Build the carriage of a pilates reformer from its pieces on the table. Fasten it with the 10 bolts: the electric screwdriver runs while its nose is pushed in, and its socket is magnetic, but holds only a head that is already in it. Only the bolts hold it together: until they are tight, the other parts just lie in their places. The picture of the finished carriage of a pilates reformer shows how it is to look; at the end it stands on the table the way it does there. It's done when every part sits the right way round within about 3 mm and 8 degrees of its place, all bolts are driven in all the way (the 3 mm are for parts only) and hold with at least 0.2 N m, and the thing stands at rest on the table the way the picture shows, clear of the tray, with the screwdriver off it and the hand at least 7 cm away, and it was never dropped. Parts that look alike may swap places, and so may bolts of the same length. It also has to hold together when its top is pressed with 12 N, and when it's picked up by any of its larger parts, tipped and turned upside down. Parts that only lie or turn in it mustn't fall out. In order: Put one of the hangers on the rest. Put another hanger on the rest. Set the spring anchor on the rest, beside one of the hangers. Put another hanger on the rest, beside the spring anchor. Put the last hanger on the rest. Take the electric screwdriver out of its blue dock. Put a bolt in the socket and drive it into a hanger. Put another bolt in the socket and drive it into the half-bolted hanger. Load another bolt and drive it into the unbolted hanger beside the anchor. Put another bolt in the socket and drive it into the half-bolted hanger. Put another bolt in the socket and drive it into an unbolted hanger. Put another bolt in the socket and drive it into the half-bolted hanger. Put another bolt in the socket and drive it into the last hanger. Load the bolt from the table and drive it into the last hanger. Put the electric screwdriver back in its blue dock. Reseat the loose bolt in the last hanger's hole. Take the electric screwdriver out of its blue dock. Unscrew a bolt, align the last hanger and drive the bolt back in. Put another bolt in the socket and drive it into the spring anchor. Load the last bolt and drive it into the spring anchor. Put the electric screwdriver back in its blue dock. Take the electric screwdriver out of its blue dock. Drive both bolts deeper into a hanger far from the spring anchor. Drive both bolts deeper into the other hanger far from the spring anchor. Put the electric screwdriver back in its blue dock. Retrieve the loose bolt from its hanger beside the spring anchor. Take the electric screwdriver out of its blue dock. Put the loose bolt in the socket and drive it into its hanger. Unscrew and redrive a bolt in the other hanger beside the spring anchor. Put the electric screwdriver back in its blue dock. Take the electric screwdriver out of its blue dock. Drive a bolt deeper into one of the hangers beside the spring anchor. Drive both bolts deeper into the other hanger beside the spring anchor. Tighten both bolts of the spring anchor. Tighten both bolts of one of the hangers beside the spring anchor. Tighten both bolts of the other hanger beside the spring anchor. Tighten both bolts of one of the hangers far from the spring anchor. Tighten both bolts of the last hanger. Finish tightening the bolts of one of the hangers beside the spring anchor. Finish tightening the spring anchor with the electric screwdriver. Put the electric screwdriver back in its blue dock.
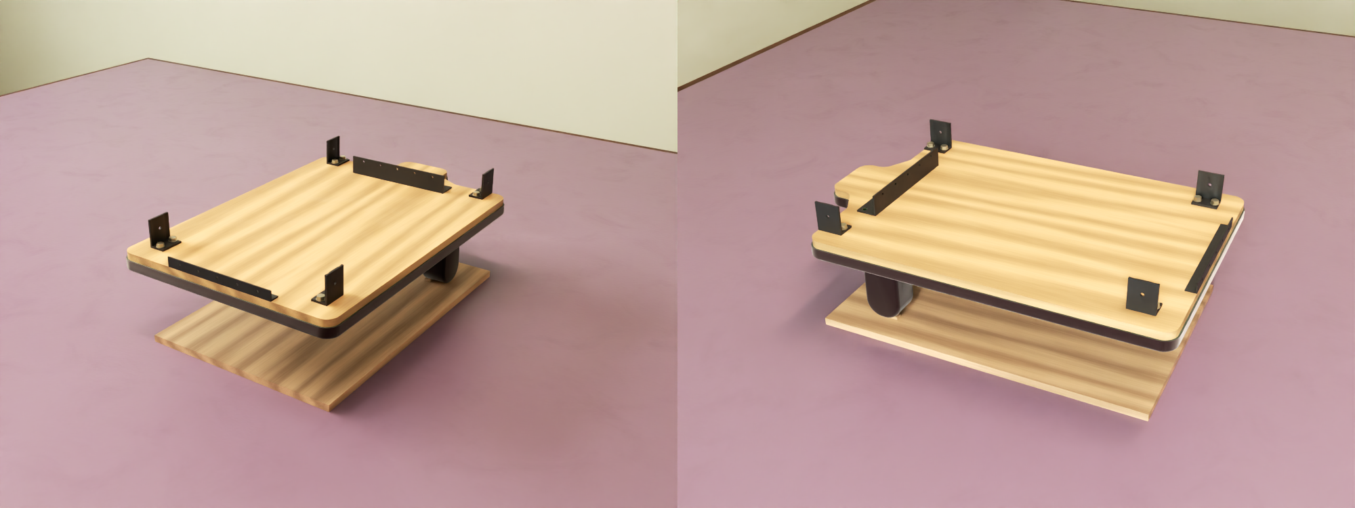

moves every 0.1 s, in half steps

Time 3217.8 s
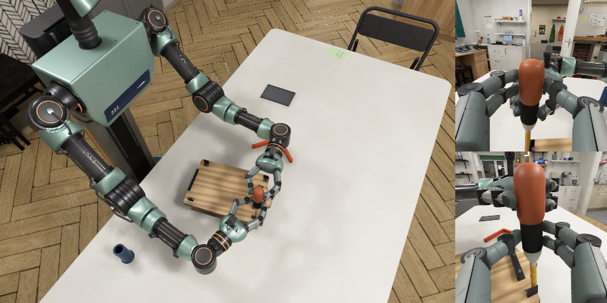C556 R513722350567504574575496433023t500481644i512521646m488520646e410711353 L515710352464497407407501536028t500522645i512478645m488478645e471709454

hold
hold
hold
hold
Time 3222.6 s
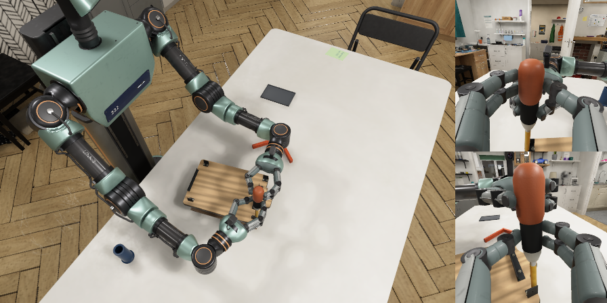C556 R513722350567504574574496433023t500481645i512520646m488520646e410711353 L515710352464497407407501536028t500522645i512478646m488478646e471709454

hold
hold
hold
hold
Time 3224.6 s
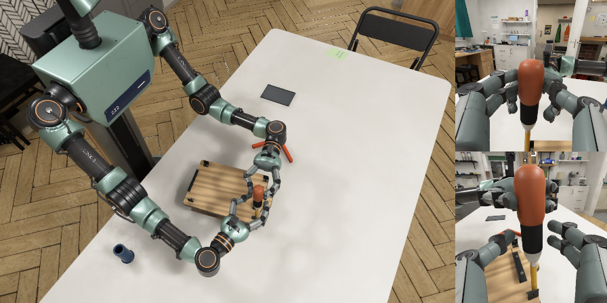C556 R513720350562504578579496438044t500469645i512530647m488530646e413706351 L515708353469498405405501531028t500522645i512477646m488477646e468713455

R497492502500506500500 L500492503500506500500
R498492504500508500500 L500492503500508500500
R497490502500508500500 L501492504500508500500
R497494502500506500500 L500494503
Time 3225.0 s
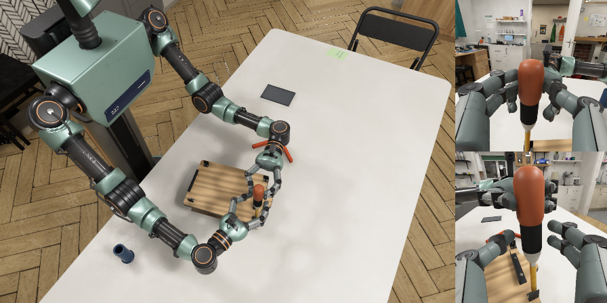C556 R513719350566504575575497434044t500469645i512530647m488530646e410710352 L515707353464498407407501536028t500522645i512477646m488477646e470710454

L500494503
hold
hold
hold
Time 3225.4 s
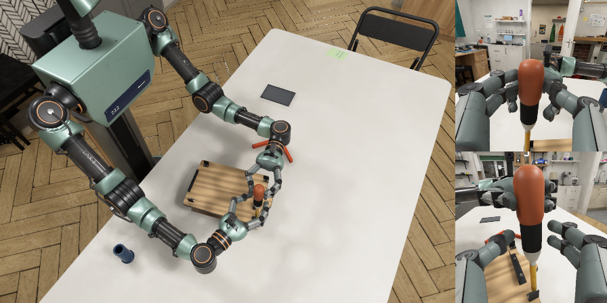C556 R513719349567504574575497433044t500469645i512530647m488530646e409711353 L515707353464498407407501536028t500522645i512477646m488477646e471709454

hold
hold
hold
hold
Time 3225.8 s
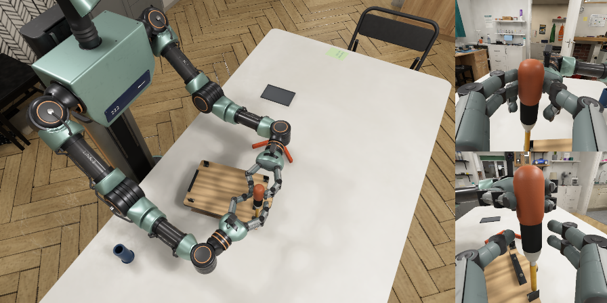C556 R513719349567504575575497434044t500469645i512530647m488530646e409711353 L515707353464498407407501536028t500522645i512477646m488477646e471709454

hold
hold
hold
hold
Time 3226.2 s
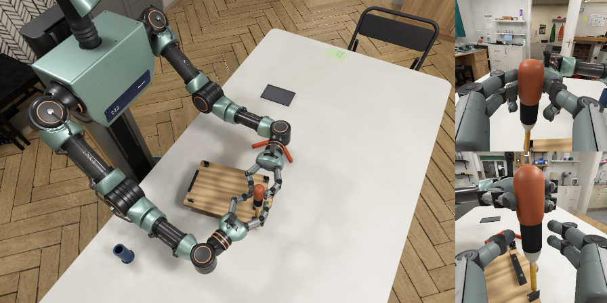C556 R513719349567504575575497434044t500469645i512530647m488530646e409711353 L515707353464498407407501536028t500522645i512477646m488477646e471709454

hold
hold
hold
hold
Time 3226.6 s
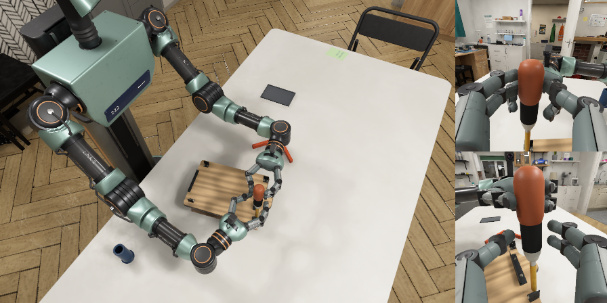C556 R513719349567504575575497434044t500469645i512530647m488530646e409711353 L515707353464498407407501536028t500522645i512477646m488477646e471709454

hold
hold
hold
hold
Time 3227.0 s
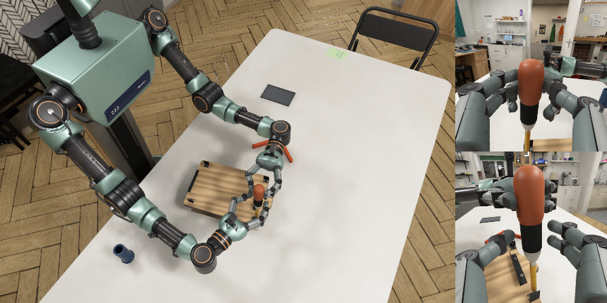C556 R513719349567504575575497434044t500469645i512530647m488530646e409711353 L515707353464498407407501536028t500522645i512477646m488477646e471709454

hold
hold
hold
hold
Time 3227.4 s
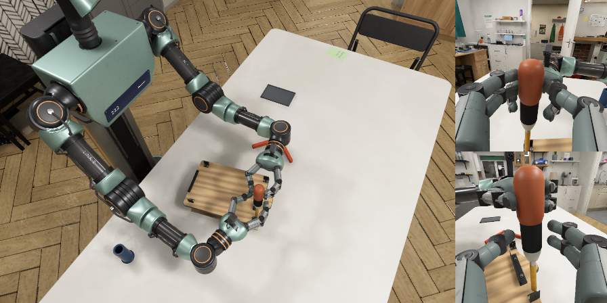C556 R513719349567504575575497434044t500469645i512530647m488530646e409711353 L515707353464498407407501536028t500522645i512477646m488477646e471709454

hold
hold
hold
Li500525490
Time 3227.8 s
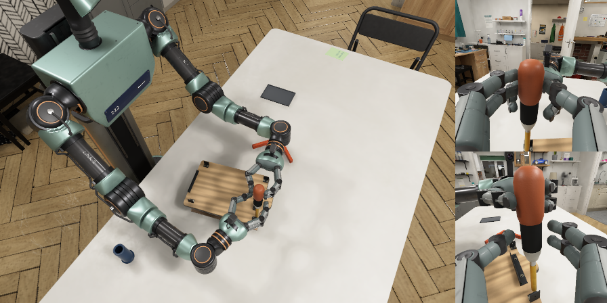C556 R513719349567504575575497434044t500469645i512530647m488530646e409711353 L515707353464498407407501536028t500522645i512477646m488477646e471709454

hold
hold
hold
hold
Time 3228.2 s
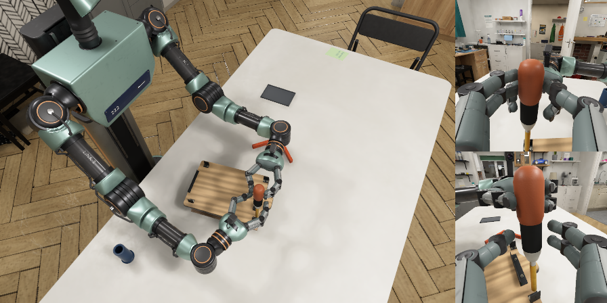C556 R513719349567504575575497434044t500469645i512530647m488530646e409711353 L515707353464498407407501536028t500522645i512477646m488477646e471709454

hold
hold
hold
hold
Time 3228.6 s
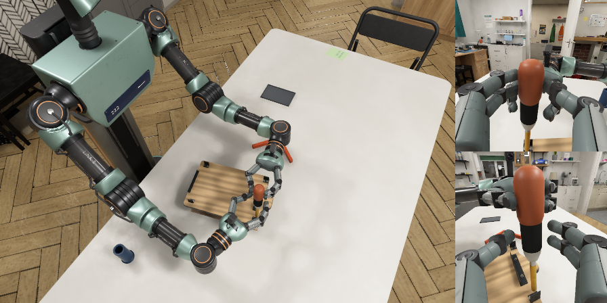C556 R513719349567504575575497434044t500469645i512530647m488530646e409711353 L515707353464498407407501536028t500522645i512477646m488477646e471709454

hold
hold
hold
hold
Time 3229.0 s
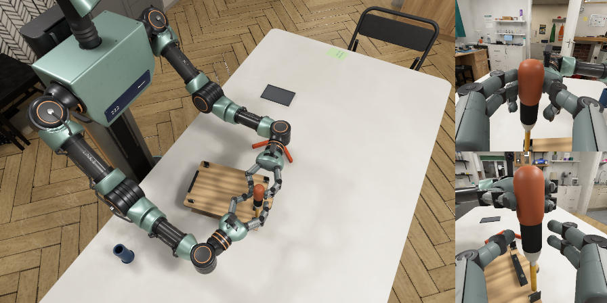C556 R513719349567504575575497434044t500469645i512530647m488530646e409711353 L515707353464498407407501536028t500522645i512477646m488477646e471709454

hold
hold
hold
hold
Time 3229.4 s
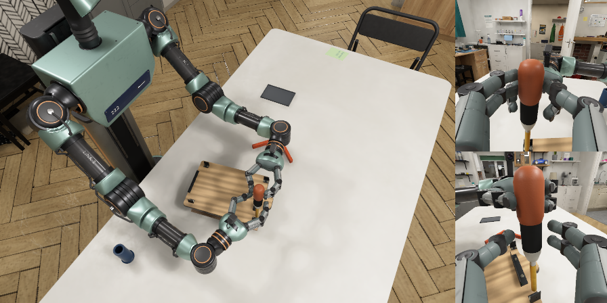C556 R513719349567504575575497434044t500469645i512530647m488530646e409711353 L515707353464498407407501536028t500522645i512477646m488477646e471709454

hold
hold
hold
hold
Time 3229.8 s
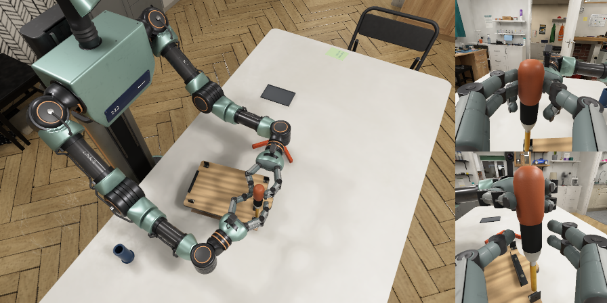C556 R513719349567504575575497434044t500469645i512530647m488530646e409711353 L515707353464498407407501536028t500522645i512477646m488477646e471709454

hold
hold
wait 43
R495496504 L494496502
R490498503 L490498500
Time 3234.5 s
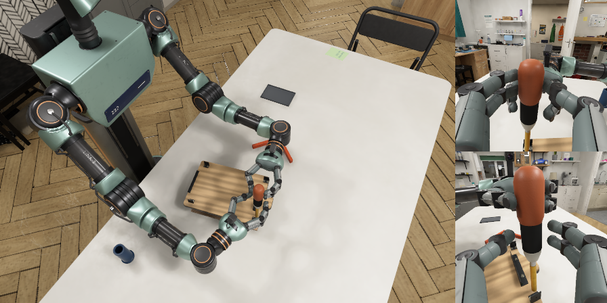C556 R513719350567504575575497434044t500469645i512530647m488530646e409711353 L515707353464498407407501536028t500522645i512477646m488477646e471709454

R486500501 L484500499
R483500497 L483500497
R486502498 L486500498
L492500499
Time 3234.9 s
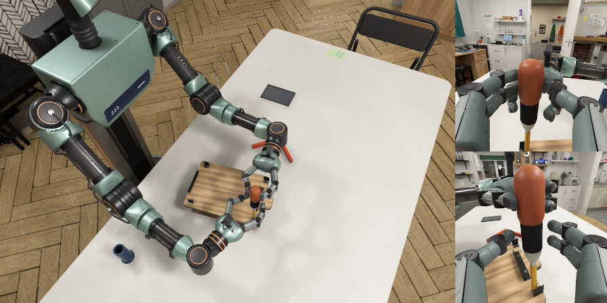C556 R510719349567504574575497433044t500469645i512530647m488530646e407713352 L512708352464498407407501536028t500522645i512477646m488477646e469711454

R497500502 L496500501
L497500502
R497502502 L498502504
R497504502 L498502504
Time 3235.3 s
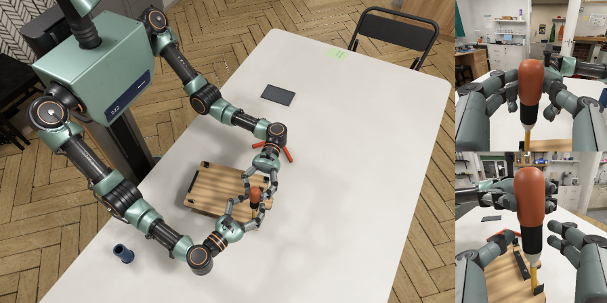C556 R510720349567504575575497434044t500469645i512530647m488530646e407713352 L512709352464498407407501536028t500522645i512477646m488477646e469711454

R497504502t500504501i500494500m500496501 L498502504
R497502502 L497500502
Rt500504500m500495500 L497500502
Rt500505500i500494500m500494500
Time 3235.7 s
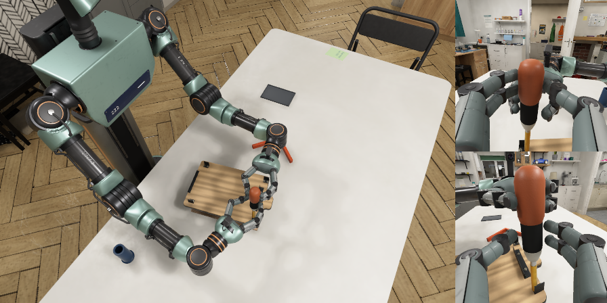C556 R510721349567504575575497434035t500473646i512524647m488526647e407713352 L512709352464498407407501536028t500522645i512477646m488477646e469711454

R500498503t500506500i500494500m500494500
Ri500494500m500495500
Rt500505500i500500499m500494500
Rt500504499i500496499m500497499
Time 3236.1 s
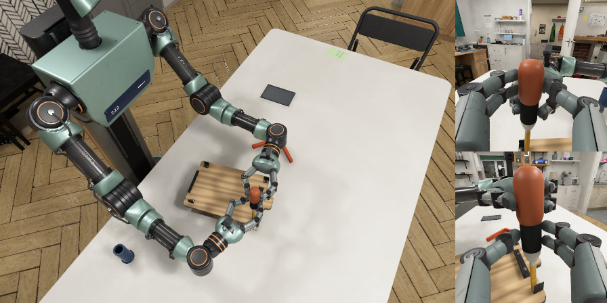C556 R510721349567504574575497433027t500478646i512522647m488521647e407713352 L512710352464498407407501536028t500522645i512477646m488477646e469711454

Rt500517493i500486495m500487495
Rt500528486i500476490m500478490
Rt500533482i500472488m500473488
hold
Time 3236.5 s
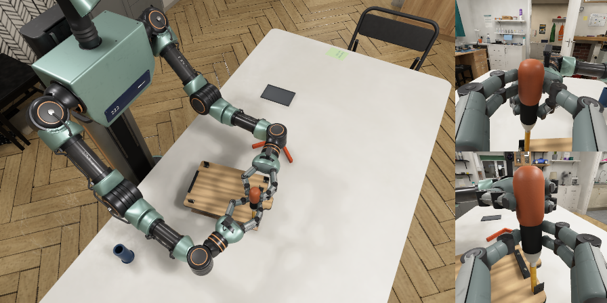C556 R510721349567504574575497433023t500480645i512520646m488520646e407713353 L512710352465498407407501535028t500522645i512477646m488477646e468711454

hold
hold
hold
R497498502500498500500
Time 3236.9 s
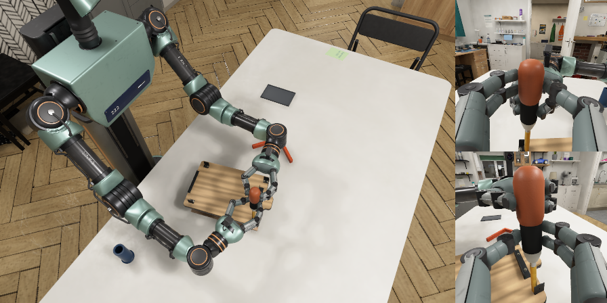C556 R510721349567504574574497433023t500480645i512520646m488520646e407713353 L512710352465498407406501535028t500522645i512477646m488477646e468711454

Rt500531483
hold
hold
hold
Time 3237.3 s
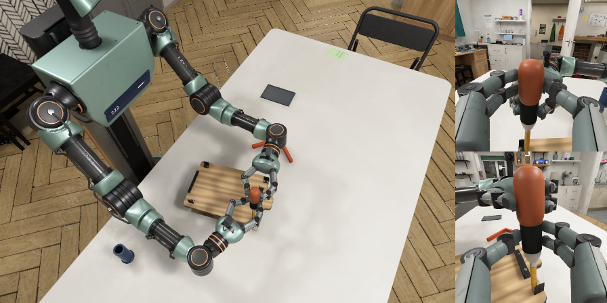C556 R510721349566504575575497434023t500480645i512520646m488520646e407713352 L512709352465498406406501535028t500522645i512477646m488477646e468711454

hold
hold
hold
hold
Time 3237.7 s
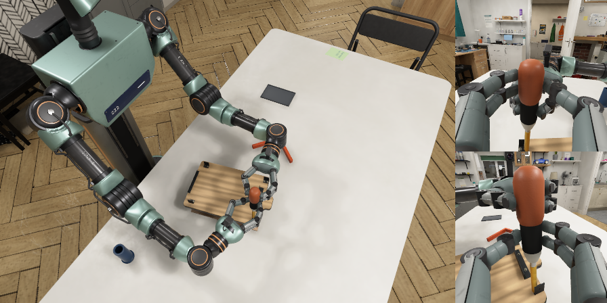C556 R510721349566504575575497434023t500480645i512520646m488520646e407713352 L512710352465498406406501535028t500522645i512477646m488477646e468711454

hold
hold
hold
hold
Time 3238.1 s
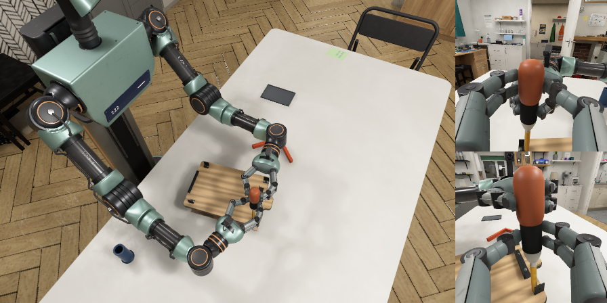C556 R510721349566504575575497434023t500480645i512520646m488520646e407713352 L512710352465498406406501535028t500522645i512477646m488477646e468711454

hold
hold
hold
hold
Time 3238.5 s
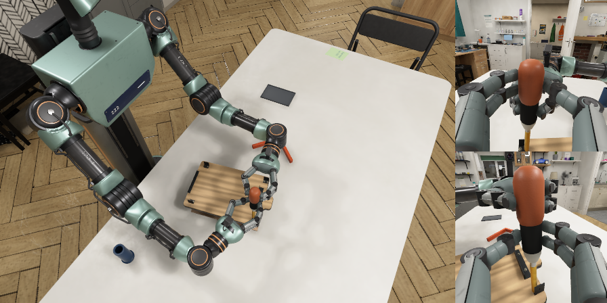C556 R510721349566504575575497434023t500480644i512520646m488520646e407713352 L512710352465498406406501535028t500522645i512477646m488477646e468711454

hold
hold
R497496502
hold
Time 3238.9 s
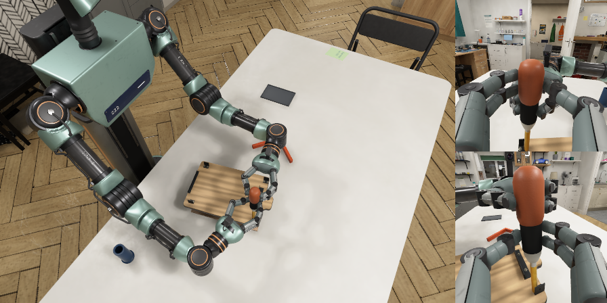C556 R510721349566504575575497434023t500481644i512520646m488520646e407713352 L512710352465498406406501535028t500522645i512477646m488477646e468711454

hold
hold
hold
hold
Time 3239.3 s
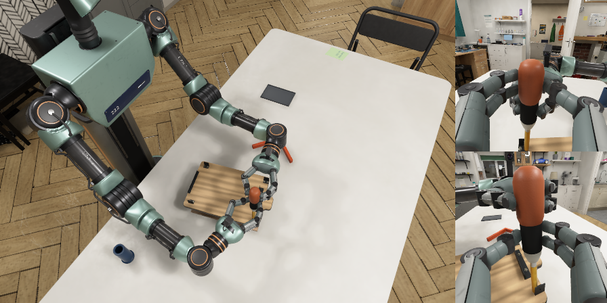C556 R510721349566504575575497434023t500481644i512520646m488520646e407713352 L512710352465498407406501535028t500522645i512477646m488477646e468711454

hold
hold
hold
Rm500473488
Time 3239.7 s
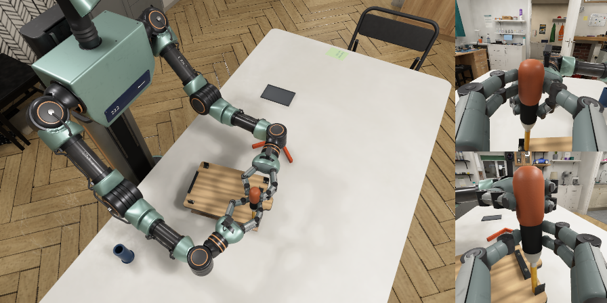C556 R510721349566504575575497434023t500481644i512520646m488520646e407713352 L512710352465498407406501535028t500522645i512477646m488477646e468711454

hold
hold
hold
Rt500531484
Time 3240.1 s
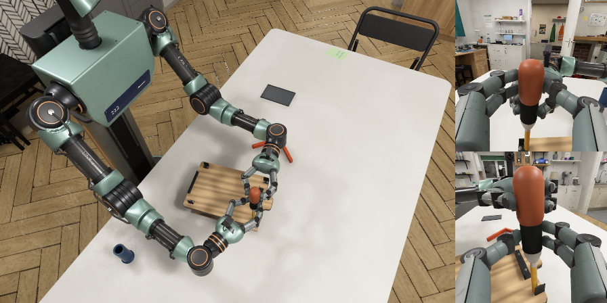C556 R510721349566504575575497434023t500481644i512520646m488520646e407713352 L512709352465498407406501535028t500522645i512477646m488477646e468711454

hold
hold
hold
hold
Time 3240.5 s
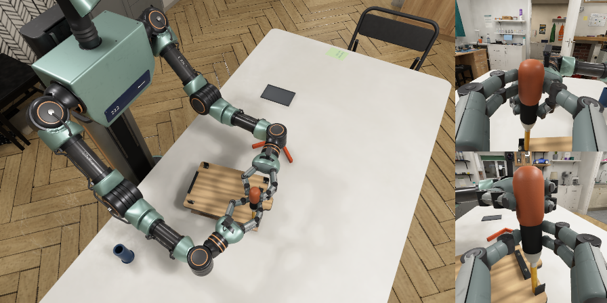C556 R510721349566504575575497434023t500481644i512520646m488520646e407713352 L512709352465498407406501535028t500522645i512477646m488477646e468711454

hold
hold
hold
hold
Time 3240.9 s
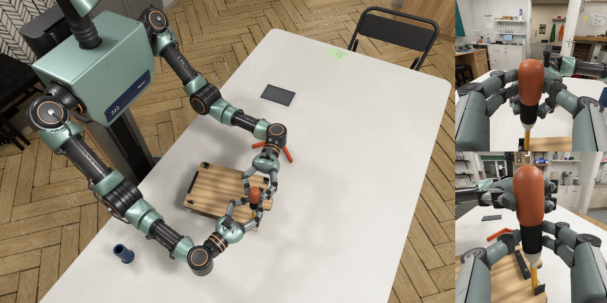C556 R510721349566504575575497434023t500481644i512520646m488520646e407713352 L512709352465498407406501535028t500522645i512477646m488477646e468711454

hold
hold
hold
hold
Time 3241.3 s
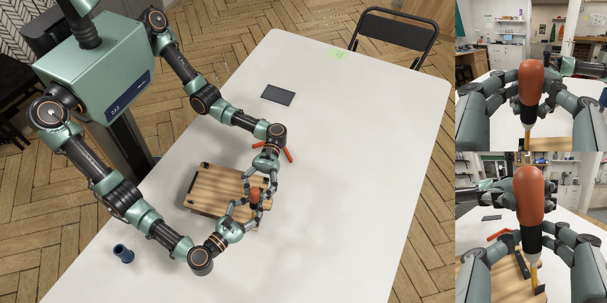C556 R510721349566504575575497434023t500481644i512520646m488520646e407713352 L512709352465498407406501535028t500522645i512477646m488477646e468711454

hold
hold
hold
R497500502 L500500503
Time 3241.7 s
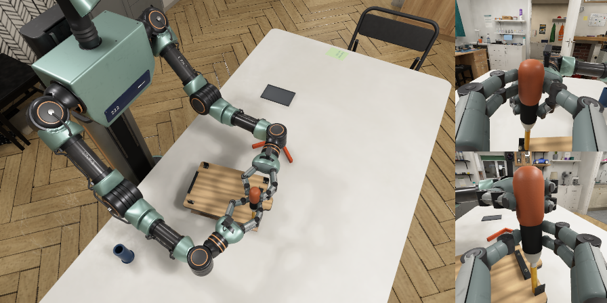C556 R510721349566504575575497434023t500481644i512520646m488520646e407713352 L512709352465498407406501535028t500522645i512477646m488477646e468711454

R495504504 L500504503
R496508505 L500508503
R498512504i500472488 L498512501
R498510501 L500510500
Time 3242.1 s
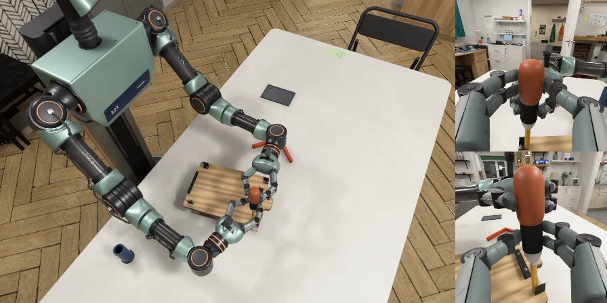C556 R510722349566503575575496434022t500481644i512520646m488520646e408712352 L512711352465497406406501535028t500522645i512478645m488478645e469711454

Rt500530484 L498508501500502500500
Li500523491m500523491
Rt500529485m500472487
Lt500467483
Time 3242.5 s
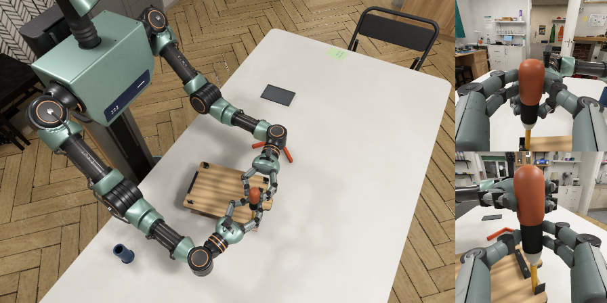C556 R510722349566503575575496434022t500481644i512520647m488520646e408712352 L512711352464497407407501536028t500523645i512478645m488478645e469711454

hold
L498506501
R498502501 L498504501
R498498501 L498500501i500524491
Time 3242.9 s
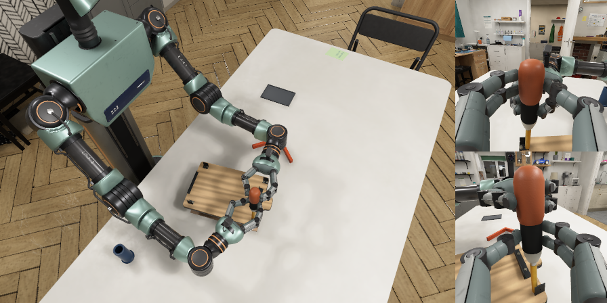C556 R510722349566503575575496434022t500481644i512520647m488520646e408712352 L512711352464497407407501536028t500522645i512478645m488478645e469710454

R500496503 L497496502
R498494504 L497496502
R498494504 L497496502t500468484
hold
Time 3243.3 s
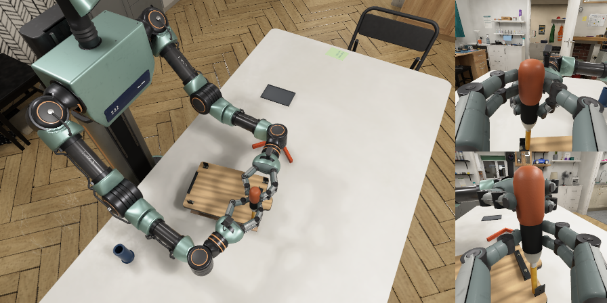C556 R510721349566504575575497434022t500481644i512520647m488520646e407713352 L512710352464497407407501536028t500522645i512478645m488478645e469711454

hold
hold
hold
hold
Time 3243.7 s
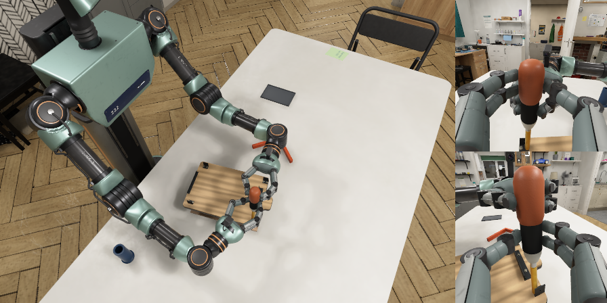C556 R510721349566504575575497434022t500481644i512520647m488520646e407713352 L512710352464497407407501536028t500522645i512478645m488478645e469711454

hold
hold
hold
R500500503 L497502502
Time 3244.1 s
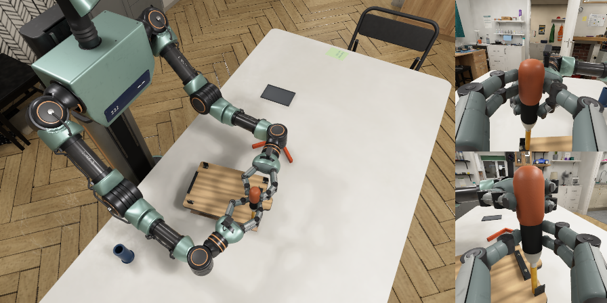C556 R510721349566504575575497434022t500481644i512520647m488520646e407713352 L512710352464497407407501536028t500522645i512478645m488478645e469711454

R500504503 L497504502
R497506502 L498508501
R497508502 L497510500
hold
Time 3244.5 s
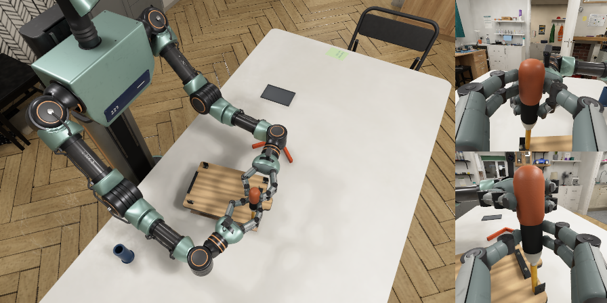C556 R510722349566503575575497434022t500481644i512520647m488520646e408712352 L512711352464497407407501536028t500523645i512478645m488478645e469711454

R500504503i500471487 L498506501t500467483m500523492
Li500523491
hold
Li500524491
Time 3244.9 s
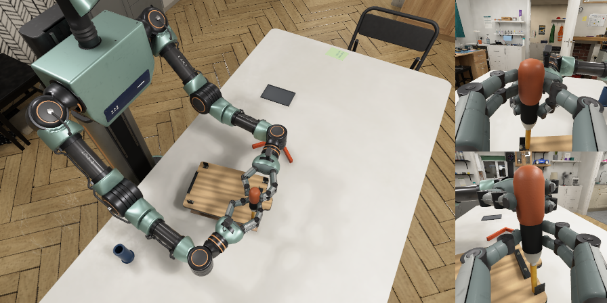C556 R510722349566503575575496434022t500481644i512520647m488520646e408712352 L512711352464497407407501536028t500522645i512478645m488478645e469710454

hold
hold
R500500503 L498502501
R497496502 L498496501t500468484
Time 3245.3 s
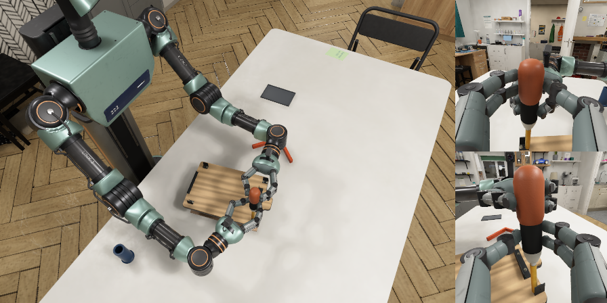C556 R510722349566504575575497434022t500481644i512520646m488520646e408712352 L512711352464497407407501536028t500522645i512477646m488477646e469710454

R497492502 L498494501
R497494502 L496494501
hold
L497498502
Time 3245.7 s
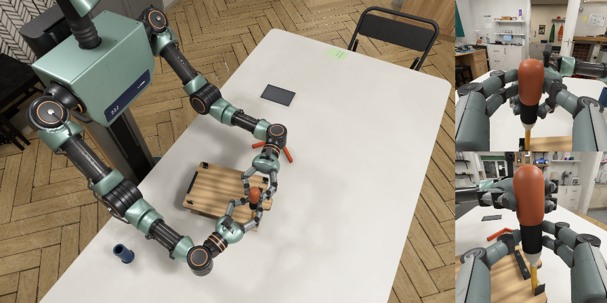C556 R510721349566504575575497434022t500481644i512520646m488520646e407713352 L512710352464497407407501536028t500522645i512477646m488477646e469711454

R500498503
hold
L498498501
Rm500473488
